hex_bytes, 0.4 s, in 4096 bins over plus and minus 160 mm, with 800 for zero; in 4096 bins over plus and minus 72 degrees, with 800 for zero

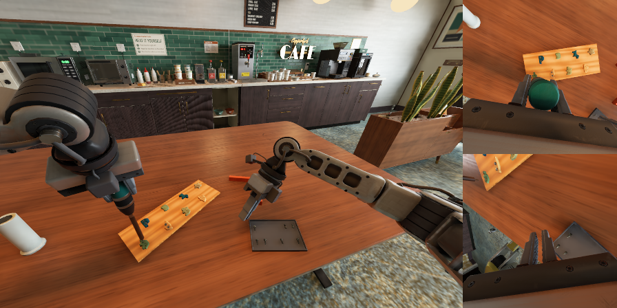R 38 370 299, -49 83 -27, 54 53 66, 9. L -232 240 250, -20 91 35, 86 0 50, 32. Base. Head -10 31. Camera 446, 0 51 86, 100 0 0

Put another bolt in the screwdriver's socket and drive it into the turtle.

4E59257815C87EDB12EA07B07DB8A0800800800CB8800800800800800
